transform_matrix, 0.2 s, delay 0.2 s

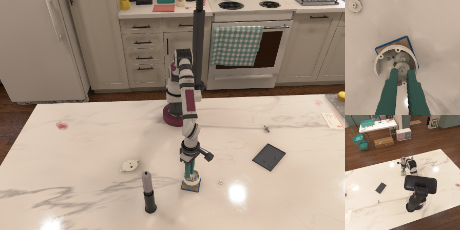R 459 26 82, 1 0 -100, 75 -66 1, 13. Camera 1133 -48 964, -77 1 -64, 3 100 -2
matrix: 0.658 0.753 0.007 0.459 0.753 -0.658 -0.004 0.026 0.001 0.008 -1.000 0.082; gripper: 0.013

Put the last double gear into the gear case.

matrix: 0.658 0.753 0.006 0.459 0.753 -0.658 -0.005 0.027 0.000 0.008 -1.000 0.109; gripper: 0.015
